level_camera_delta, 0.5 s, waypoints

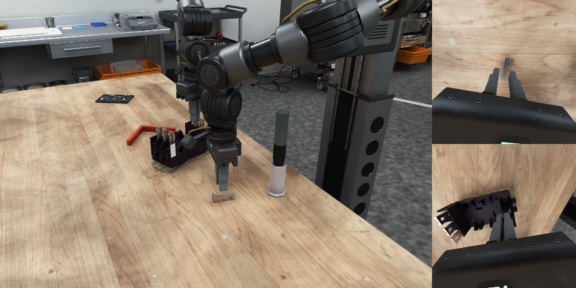R -67 423 1040, -1 100 1, 66 0 76, 4. L 11 482 758, 0 100 0, -25 0 97, 22. Base. Camera 540, 0 44 90, 100 1 0

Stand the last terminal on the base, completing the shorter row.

R499499500500500500514 L500501500 B500500500
